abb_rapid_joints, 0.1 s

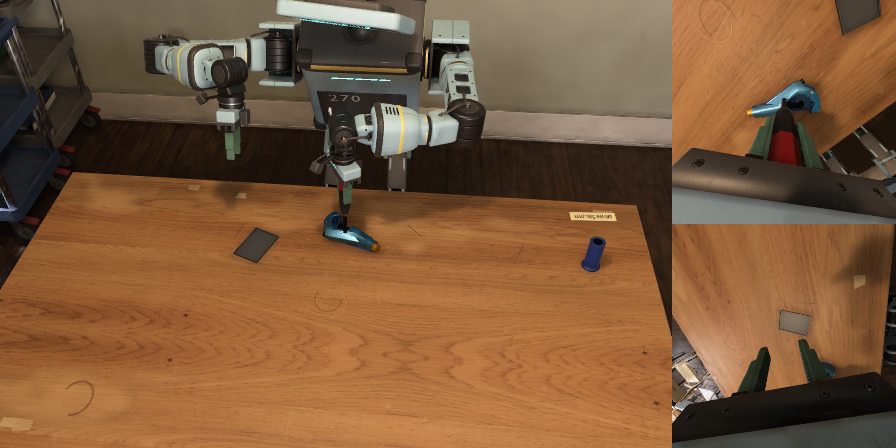R joints 145 66 -93 124 -88 90 -31, 465 -301 1032, 34 0 -94, -94 2 -34, 40. L joints 123 11 -86 90 93 -94 19, 494 -9 932, 1 0 -100, -86 -51 -1, 28. Torso joints 363. Base. Camera 1875 181 2157, -72 -11 -69, -12 99 -3
T_ROB_R: MoveAbsJ [145.3,66.3,-93.2,124.2,-87.5,90.0,-31.1], vmax, fine, tool0;
T_ROB_R: g_MoveTo 40.2;
T_ROB_L: MoveAbsJ [123.3,11.1,-86.2,89.6,92.9,-94.2,19.4], vmax, fine, tool0;
T_ROB_L: g_MoveTo 27.5;
Set_torso [363.3];
Set_base [0.0,0.0,0.0];

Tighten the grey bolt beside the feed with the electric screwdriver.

T_ROB_R: MoveAbsJ [145.3,66.3,-93.2,124.1,-87.5,90.0,-31.1], vmax, fine, tool0;
T_ROB_L: MoveAbsJ [122.9,10.8,-86.4,88.9,93.2,-94.3,18.9], vmax, fine, tool0;
T_ROB_L: g_MoveTo 0.3;
